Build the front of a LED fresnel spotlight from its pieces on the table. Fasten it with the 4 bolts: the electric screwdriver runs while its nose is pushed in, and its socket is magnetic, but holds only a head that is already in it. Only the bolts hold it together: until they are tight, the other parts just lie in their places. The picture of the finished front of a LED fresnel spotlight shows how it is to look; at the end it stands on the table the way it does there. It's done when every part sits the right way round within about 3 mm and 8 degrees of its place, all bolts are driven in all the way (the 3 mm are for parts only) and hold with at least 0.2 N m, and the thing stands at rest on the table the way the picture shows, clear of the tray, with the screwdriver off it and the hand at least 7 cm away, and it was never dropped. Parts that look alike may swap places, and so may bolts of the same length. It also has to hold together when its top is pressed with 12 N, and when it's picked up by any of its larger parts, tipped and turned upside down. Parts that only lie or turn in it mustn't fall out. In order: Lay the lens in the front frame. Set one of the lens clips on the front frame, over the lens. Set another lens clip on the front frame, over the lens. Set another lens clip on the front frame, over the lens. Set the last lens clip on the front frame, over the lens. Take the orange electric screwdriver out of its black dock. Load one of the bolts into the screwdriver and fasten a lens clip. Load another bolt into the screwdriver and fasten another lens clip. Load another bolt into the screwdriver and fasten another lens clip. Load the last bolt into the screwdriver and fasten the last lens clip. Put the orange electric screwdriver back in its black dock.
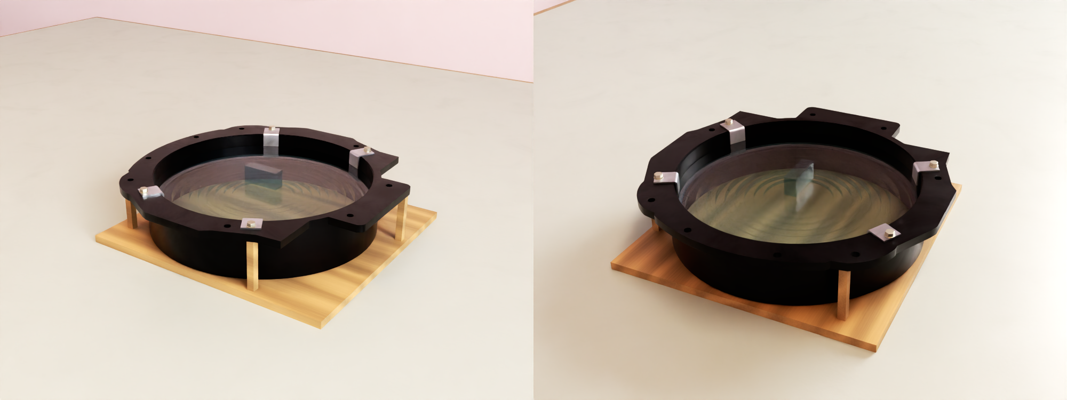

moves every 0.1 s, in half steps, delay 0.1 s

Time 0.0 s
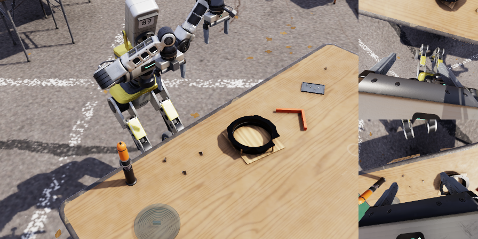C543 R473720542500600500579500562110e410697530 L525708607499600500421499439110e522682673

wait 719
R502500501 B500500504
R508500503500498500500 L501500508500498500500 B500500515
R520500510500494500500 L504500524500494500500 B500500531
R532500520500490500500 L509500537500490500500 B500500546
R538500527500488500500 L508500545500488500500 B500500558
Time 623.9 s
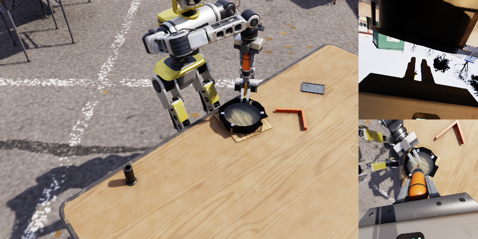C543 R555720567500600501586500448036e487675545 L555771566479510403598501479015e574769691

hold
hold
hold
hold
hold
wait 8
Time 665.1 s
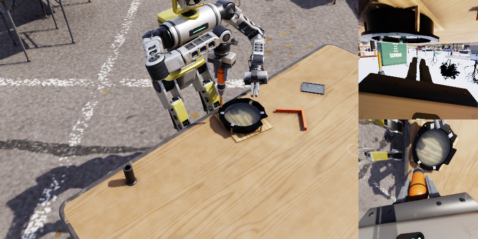C543 R527731561500600500585500448036e463692532 L567769572480529406594480474008e589757695

L553498526518512471500
L553500526517512472500
L553502526518512474500
L553502526518512474500
L553502526518514474500
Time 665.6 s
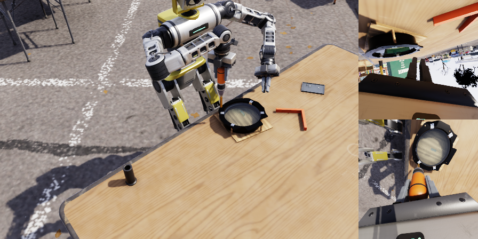C543 R527731561500600500585500448036e463692532 L581769579481549415583461460008e601739697

L553504526518516474500
L553504526518518474500
L555504527518518476500
L555504527518518476500
L555506527518518476500
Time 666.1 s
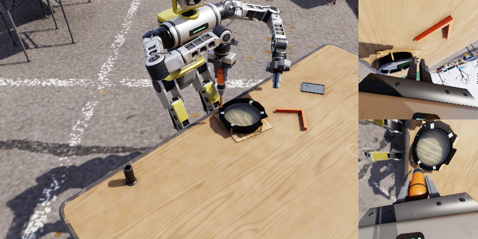C543 R527731561500600500585500448036e463692532 L596770586484567427564451441008e605730698

L553508526520520478500
L553508526519522479500
L553508526519522479500
L553510529520522480500
L555510527520522480500
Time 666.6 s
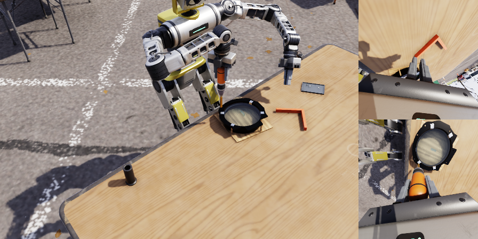C543 R527731561500600500585500448036e463692532 L612772594488582444538452421008e607727696

L555512527521522483500
L553512529521524483500
L552512531521524483500
L553512529521524486500
L553514529521526486500
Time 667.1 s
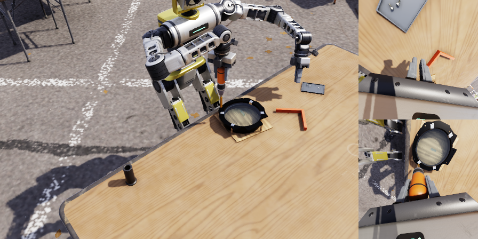C543 R527731561500600500585500448036e463692532 L627775602492593464512465407008e609727690

L553516529521526486500
L553516529521526489500
L552516528523526490500
L550516527523526490500
L549518525520526490500
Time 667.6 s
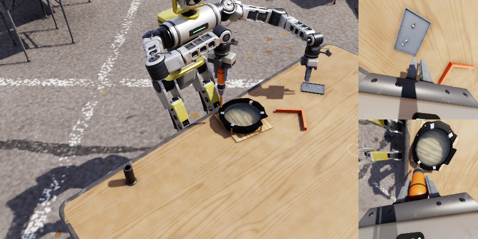C543 R527731561500600500585500448036e463692532 L642779610496599484485484402008e611727682

L541522522518520494500
L529528518514516495500
L519528512508510496500
L509522505
L502514501
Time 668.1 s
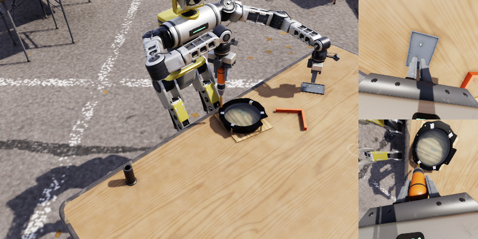C543 R527731561500600500585500448036e463692532 L651786615499600499467499406008e611728675

L500506500500500500500
hold
hold
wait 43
L500502500
L502508501
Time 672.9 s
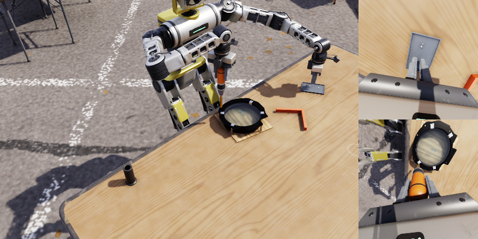C543 R527731561500600500585500448036e463692532 L652788615500600499467499406008e611728675

L502518501502502501500
L500526503
L500528503500502500500
L499522502
L500516500
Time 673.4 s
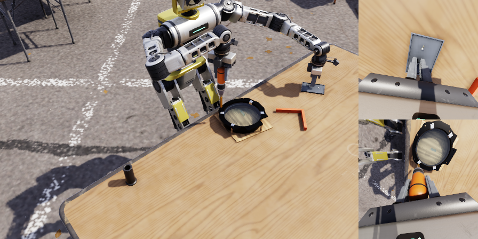C543 R527731561500600500585500448036e463692532 L652793615499600500466500406008e610730674

L500512500
L500508500
hold
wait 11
L500500500
L500500500500500500497
